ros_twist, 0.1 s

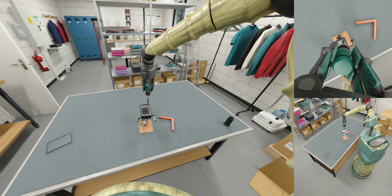R 711 124 358, 1 0 -100, -40 -92 -1, 32. Base. Head 11 36. Camera 135 17 708, 79 16 -59, 20 -98 0

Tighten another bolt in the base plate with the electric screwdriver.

twist: {linear: {x: 0.000, y: 0.000, z: -0.013}, angular: {x: 0.00, y: 0.00, z: 0.00}}
gripper: {position: 0.010}
cmd_vel: {linear: {x: 0.000, y: 0.000}, angular: {z: 0.00}}
head: {pan: 0.00, tilt: 0.00}
